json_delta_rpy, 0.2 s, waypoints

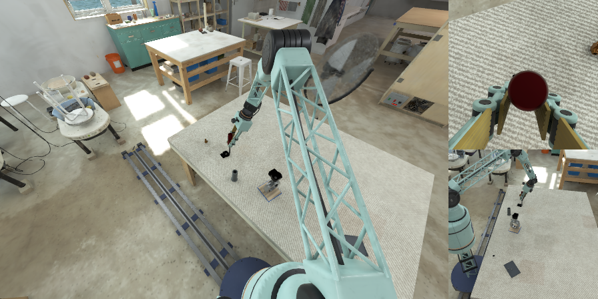R 843 348 146, -18 35 -92, 89 45 0, 34. Base. Head 12 50. Camera 55 226 1014, 63 13 -77, 21 -98 0

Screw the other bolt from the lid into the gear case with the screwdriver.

{"arm": {"position": {"x": -1.6, "y": 0.0, "z": -4.7}, "rotation": {"roll": 0.0, "pitch": -0.2, "yaw": -0.2}, "grip": 0.11}, "base": {"forward": 0.3, "left": 0.6, "turn_left": 0.0}, "head": {"pan": -0.5, "tilt": 0.2}}
